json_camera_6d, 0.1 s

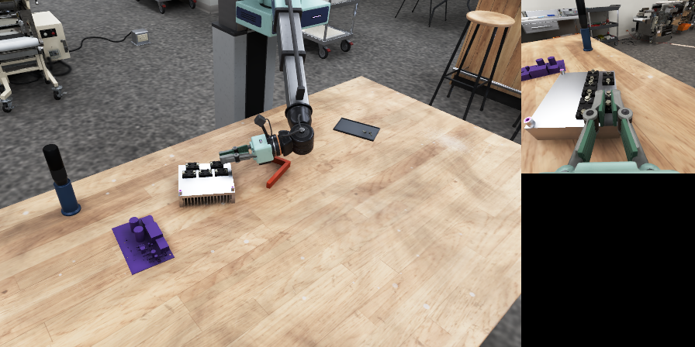R -102 -47 1125, -97 23 -2, -16 -61 78, 8. Base. Camera 723, 4 -79 -61
{"arm": {"position": [-0.102, -0.047, 1.125], "rotation": [-0.162, -0.762, -0.627, -0.161, -0.606, 0.779], "gripper": 0.008}, "base": [0.000, 0.000, 0.000]}

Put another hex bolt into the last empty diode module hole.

{"arm": {"position": [-0.102, -0.045, 1.124], "rotation": [-0.165, -0.761, -0.627, -0.161, -0.607, 0.778], "gripper": 0.006}, "base": [0.000, 0.000, 0.000]}
